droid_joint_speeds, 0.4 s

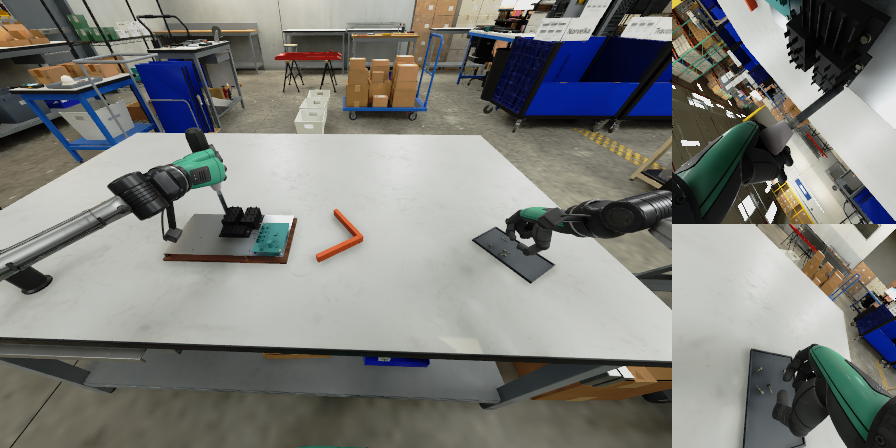R joints 29 69 -14 100 62 -59 13, 567 -415 28, 1 0 -100, 100 5 1, 5, tips 17 32 107, 18 61 108, 6 43 74, -10 40 66, -22 39 59. L joints 61 66 -51 102 13 -27 -30, 707 346 159, 85 51 -13, -49 86 16, 0, tips 16 -62 116, 22 -47 118, 4 -31 116, -10 -37 73, -23 -36 70. Torso joints 153. Base. Head 2 29. Camera 199 3 435, 73 2 -68, 3 -100 -1

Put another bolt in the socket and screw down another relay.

[0.00, 0.00, 0.00, 0.00, 0.00, 0.00, 0.00, 0.95, 0.000, 0.000, 0.000, 0.000, 0.000, 0.000, 0.000, 0.000, 0.000, 0.000, 0.000, 0.000, 0.000, 0.000, 0.000, 0.00, 0.00, 0.00, -0.02, 0.00, 0.02, 0.00, 0.99, 0.000, 0.000, 0.000, 0.000, 0.000, 0.000, 0.000, 0.000, 0.000, 0.000, 0.000, 0.000, 0.000, 0.000, 0.000, 0.000, 0.000, 0.000, 0.000, 0.00, 0.00]
